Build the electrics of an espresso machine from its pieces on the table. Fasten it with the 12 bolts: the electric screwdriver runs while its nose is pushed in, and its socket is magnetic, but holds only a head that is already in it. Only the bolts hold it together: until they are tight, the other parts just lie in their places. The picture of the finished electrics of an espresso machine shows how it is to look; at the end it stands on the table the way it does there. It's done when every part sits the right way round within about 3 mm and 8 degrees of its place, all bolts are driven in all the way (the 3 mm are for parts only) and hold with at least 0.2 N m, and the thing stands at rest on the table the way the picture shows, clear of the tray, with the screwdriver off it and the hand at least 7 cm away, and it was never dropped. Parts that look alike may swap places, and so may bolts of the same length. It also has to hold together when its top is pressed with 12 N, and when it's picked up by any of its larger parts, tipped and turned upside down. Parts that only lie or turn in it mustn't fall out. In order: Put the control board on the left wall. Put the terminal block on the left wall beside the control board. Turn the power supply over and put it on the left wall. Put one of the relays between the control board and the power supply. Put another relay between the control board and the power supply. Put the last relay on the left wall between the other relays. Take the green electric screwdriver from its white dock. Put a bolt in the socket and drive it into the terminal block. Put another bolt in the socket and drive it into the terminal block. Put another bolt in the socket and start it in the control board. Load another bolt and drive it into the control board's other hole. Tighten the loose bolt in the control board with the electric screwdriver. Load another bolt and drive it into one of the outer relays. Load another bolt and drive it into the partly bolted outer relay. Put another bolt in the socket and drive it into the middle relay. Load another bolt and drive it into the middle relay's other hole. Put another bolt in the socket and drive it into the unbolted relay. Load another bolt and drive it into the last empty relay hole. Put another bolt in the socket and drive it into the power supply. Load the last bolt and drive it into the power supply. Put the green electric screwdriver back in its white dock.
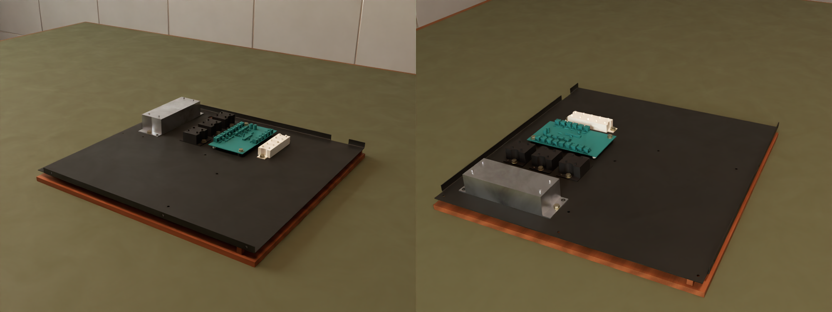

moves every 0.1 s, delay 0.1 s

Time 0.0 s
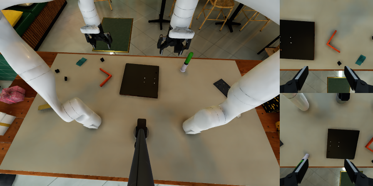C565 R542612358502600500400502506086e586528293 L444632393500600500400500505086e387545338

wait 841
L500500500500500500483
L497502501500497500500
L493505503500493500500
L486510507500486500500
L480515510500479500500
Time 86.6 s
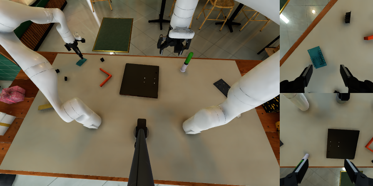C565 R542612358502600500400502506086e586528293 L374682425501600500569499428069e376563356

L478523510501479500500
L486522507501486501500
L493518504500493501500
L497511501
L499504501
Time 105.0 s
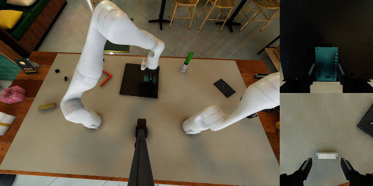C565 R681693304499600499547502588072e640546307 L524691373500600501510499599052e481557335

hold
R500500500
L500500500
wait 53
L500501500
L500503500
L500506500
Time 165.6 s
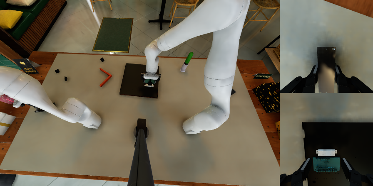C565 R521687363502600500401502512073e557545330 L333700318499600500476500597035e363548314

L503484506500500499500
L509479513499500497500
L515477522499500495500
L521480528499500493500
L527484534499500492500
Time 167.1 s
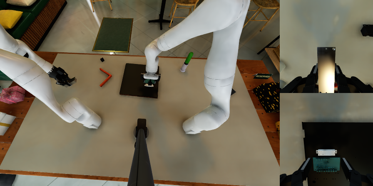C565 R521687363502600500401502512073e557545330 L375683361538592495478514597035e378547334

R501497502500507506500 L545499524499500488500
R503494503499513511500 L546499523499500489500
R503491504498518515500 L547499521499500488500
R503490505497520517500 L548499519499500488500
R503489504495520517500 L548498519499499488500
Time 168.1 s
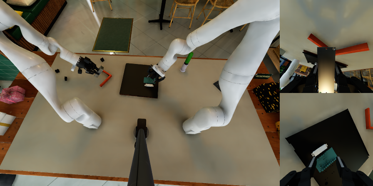C565 R524680366459591500428468562051e591542334 L426680382573567491487526596035e376559352

R503490504488517518500 L551492504499500489500
R504489505486518519500e564528515 L550491501499500489500
R505488506484518520500 L551491498499499489500
R504486506483517521500 L551492496500499489500e496516513
R505486506481517522500 L551493494499500489500
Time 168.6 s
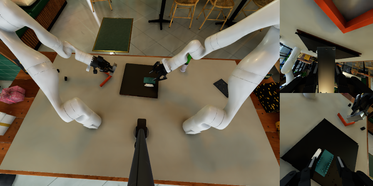C565 R526674368432574499464468588051e622554341 L454676384586551490493531595035e378565359

R505486506479516522500 L549493492499499489500
R505486506478514522500 L549493490499499489500
R505485506478512522500 L548495488499500490500
R505486506477511522500 L548495488499500490500
R504487505477508521500e528546507 L549494487499499490500
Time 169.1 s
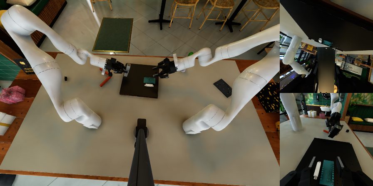C565 R528667370409542499498498600051e650577343 L481672379594532489499534594035e378577369

R501489505478506519500 L547493486499499491500
R495492504483504515500 L544493486500500492500e505533520
R488496503489503510500 L538494487500500492500
R483499500494501505500 L526496490
R481501499498500502500 L515498493499499497500
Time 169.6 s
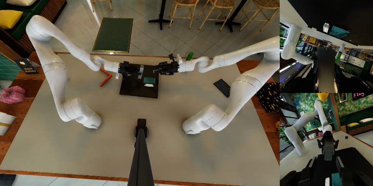C565 R527661372401513500505532594051e660597348 L506669372598516489505535594035e381594381

R485501500 L507498497
R491501500
R497501500
hold
hold
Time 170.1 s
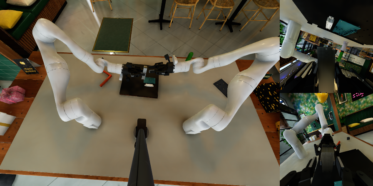C565 R520662372401511500504534594051e658602352 L510669371599513489505536593035e382597383

hold
hold
L500500500
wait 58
R498500501
R496501501
R493502501
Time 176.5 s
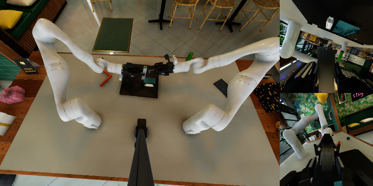C565 R520662372401511500504534594051e658602352 L510669371599513489505536593035e382597383

R490503501
R488503501
R488503501499500500500
R489501500
R492500500
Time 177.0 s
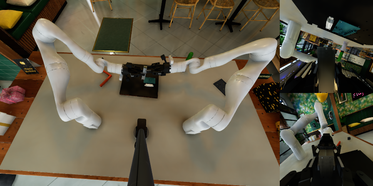C565 R514663373401511500504535594051e655606356 L510669371599513489505536593035e382597383

R495501500
R497501500
hold
hold
R500500500500500500460
R500500500500500500460
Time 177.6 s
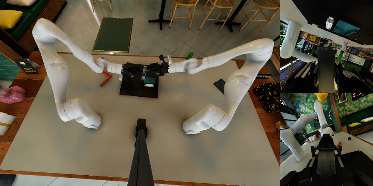C565 R512664373401511500504535594051e654608358 L510669371599513489505536593035e382597383

R500500500500500500460
R500500500500500500460
R500500500500500500490
R500500500500500500490
R500500500500500500490
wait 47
L500500500501500500516
hold
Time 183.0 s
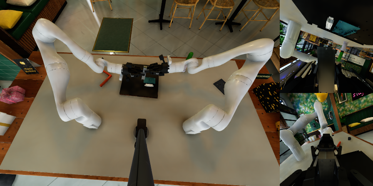C565 R512664373401511500504535594035e654608358 L510669371599513489505536593035e382597383

hold
hold
L498500500
L495499501
L489498502
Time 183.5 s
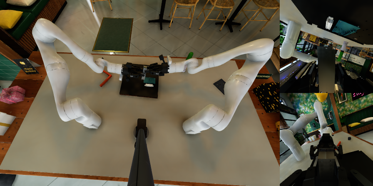C565 R512664373401511500504535594035e654608358 L509669370599513489505535594051e382597382

L483497502
L477498504501500501490
L473500508505500505500
L468503514510500510500
L465505519515500515500
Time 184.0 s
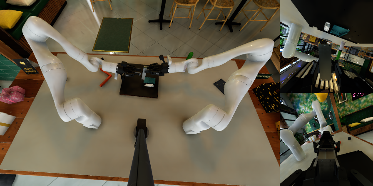C565 R512664373401511500504535594035e654608358 L499668373598517491504532595041e377590377

R500500501500500499500 L463508523518501519500
R500502503501500496500 L463510525520502521500
R501505506501499491500 L462512526521503523500
R501508509502499485500 L462512527520505524500
R502510513503499480500 L462511527519506525500
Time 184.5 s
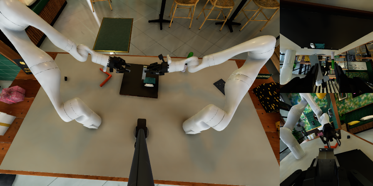C565 R512665374402518500506534594035e651602358 L479673385586551500500499600041e383564361

R502512515503498477500 L461511527518507525500
R503512517502498476500 L462511526517508526500
R502511516502498477500 L462511528515509527500
R502510515503498478500 L463509528513511527500
R502510514503498478500 L462508529512511527500
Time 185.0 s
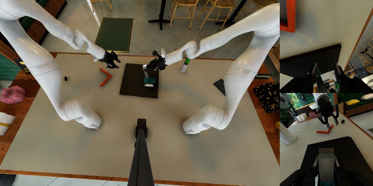C565 R514672382417556498515526595035e622566355 L458679399556582513522471593041e400548350

R502510514503498478500 L463507528511511527500
R502510514502497479500 L464507527509512527500
R503510514502497479500 L464506526507512527500
R503510513502497479500 L463506525506512527500
R503511513502497478500 L464507524504512527500
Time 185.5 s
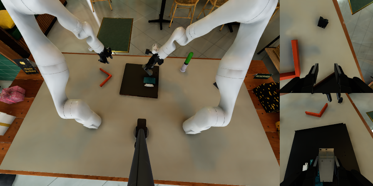C565 R515677390444583497518516597035e588552348 L438683414516596522555473579041e422544349

R504511514501497477500 L467510523502511526500
R504511516501496475500 L471513521501510523500
R504511516501496473500 L477517516501507517500
R503511517501496472500 L485518512501504511500
R504512517500495472500e437535503 L493515506500502506500
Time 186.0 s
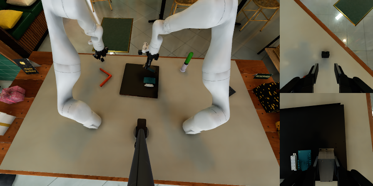C565 R518682398484599496517507598035e558555345 L420688426482595527575495565041e442552356

R504515515500496475500 L498509503
R504518511500497481500
R503519508500498487500
R502516504500499493500 L501501499
R500510501500499497500
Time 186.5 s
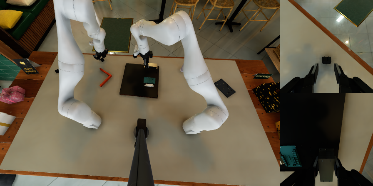C565 R520689405523597496513501599035e533572348 L418692428478594528577499564041e446556359

hold
hold
hold
L500500500
hold
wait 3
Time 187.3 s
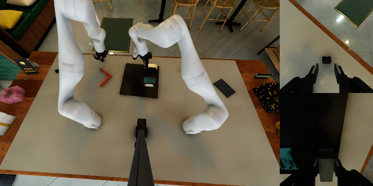C565 R520692405525597496512501599035e531574349 L418692428478594528577499564041e447556359

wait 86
R500500500
R500502500
R500505500
R500507500499501500500
R500507500
R500507500
R499505500
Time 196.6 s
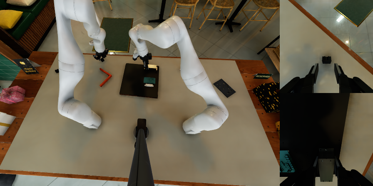C565 R520695405525597495513502599035e531576350 L418692428478594528577499564041e446556359

R500503500
R500502500
hold
hold
hold
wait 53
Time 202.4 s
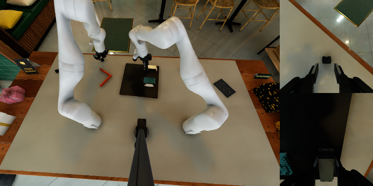C565 R520696405525597495513502599035e531577351 L418692428478594528577499564041e446556359

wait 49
L500502500
R500500500500500500516 L500505500
L499510501
L498514503
L498514503
L498513502
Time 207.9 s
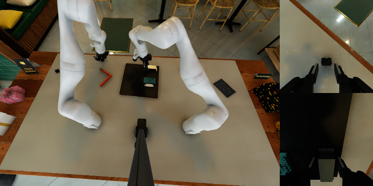C565 R520696405525597495513502599052e531577351 L418697429478594527577499564041e447558362

L498508502
L498506501500500500460
R500498500
R500497500
R499492501
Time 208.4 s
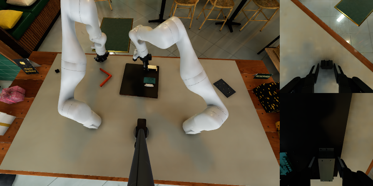C565 R520696405525597495513502599052e531577350 L417700429478594527577499564029e447561365

R498488501
R496483501
R496482500
R497484500
R498488500
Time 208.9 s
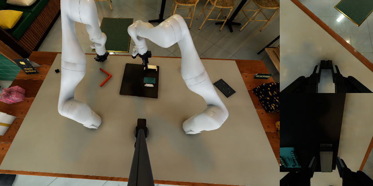C565 R518688406525597495513501599052e532574349 L417700429478594528577499564026e447561365

R499494500
hold
hold
hold
hold
